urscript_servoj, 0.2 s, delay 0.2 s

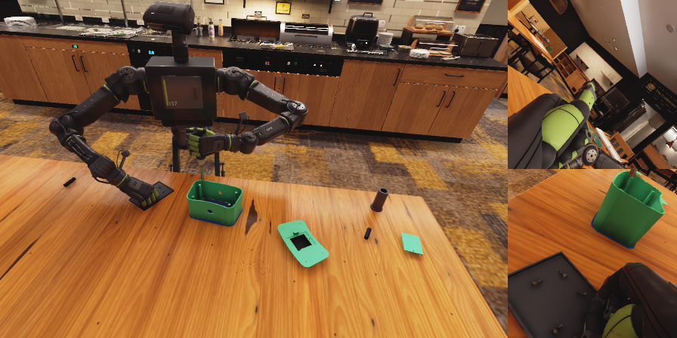R joints 50 49 -68 98 94 -57 -34, 418 -137 -2, -18 8 -98, 31 95 2, 0, tips 18 38 106, 19 51 108, 7 43 70, -10 41 62, -22 39 57. L joints 65 56 -78 110 10 29 151, 414 31 299, -44 -89 8, -89 43 -15, 0, tips 54 -100 78, 22 -41 76, 6 -36 73, -11 -33 71, -28 -43 77. Torso joints 359. Base. Camera 1233 146 748, -80 13 -59, 12 99 5
servoj([0.8775, 0.8635, -1.1792, 1.7129, 1.6479, -0.9888, -0.5936]) # right
rq_move(255) # right
set_thumb([0.018, 0.038, 0.106]) # right
set_index([0.019, 0.051, 0.108]) # right
set_middle([0.007, 0.043, 0.070]) # right
set_ring([-0.010, 0.041, 0.062]) # right
set_little([-0.022, 0.039, 0.057]) # right
servoj([1.1274, 0.9752, -1.3576, 1.9256, 0.1769, 0.4981, 2.6311]) # left
rq_move(255) # left
set_thumb([0.054, -0.100, 0.078]) # left
set_index([0.022, -0.041, 0.076]) # left
set_middle([0.006, -0.036, 0.073]) # left
set_ring([-0.011, -0.033, 0.071]) # left
set_little([-0.028, -0.043, 0.077]) # left
set_torso([0.359])
set_base([0.000, 0.000, 0.0000])

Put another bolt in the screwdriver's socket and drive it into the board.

servoj([0.8897, 0.8733, -1.1731, 1.7283, 1.6526, -1.0018, -0.5810]) # right
set_thumb([0.018, 0.040, 0.105]) # right
set_index([0.019, 0.050, 0.107]) # right
set_middle([0.007, 0.043, 0.071]) # right
set_ring([-0.010, 0.041, 0.063]) # right
set_little([-0.021, 0.039, 0.057]) # right
servoj([1.1333, 0.9773, -1.3607, 1.9282, 0.1728, 0.4958, 2.6340]) # left
set_thumb([0.055, -0.100, 0.078]) # left
set_index([0.022, -0.042, 0.073]) # left
set_middle([0.005, -0.038, 0.069]) # left
set_ring([-0.011, -0.034, 0.069]) # left
set_little([-0.028, -0.043, 0.075]) # left
